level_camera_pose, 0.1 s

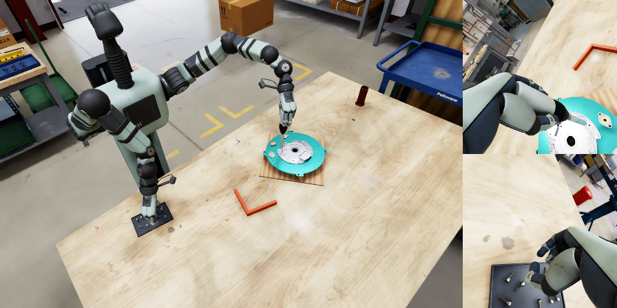R -343 931 578, 9 99 8, -19 10 -98, 4, tips 14 27 90, 15 52 92, 5 37 62, -8 34 55. L 158 745 882, -6 100 -5, -24 3 97, 27, tips 13 -19 105, 20 -59 105, 6 -59 105, -9 -36 47. Base. Camera 983, -5 72 69, 100 7 0
R414733394509599508481510402004t500500500i500500500m500500500r500500500 L540686470494600495476503597027t500500500i500500500m500500500r500500500 B500500500

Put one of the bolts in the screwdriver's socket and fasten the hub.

R408737396502600503475503403005t500499500m500500499 L540687470494600495476503597012t502471490i499511497m499516493
